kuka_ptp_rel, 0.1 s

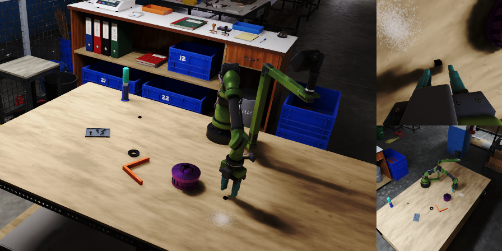R joints -55 43 17 88 -31 60 40, 189 442 33, 0 -1 -100, 36 -93 0, 44. Camera 853 1462 948, -36 -80 -47, -93 36 10

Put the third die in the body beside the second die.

PTP_REL {A1 -0.03, A2 0.16, A3 -0.04, A4 0.03, A5 0.02, A6 -0.24, A7 0.12}
GRIP(41.0)
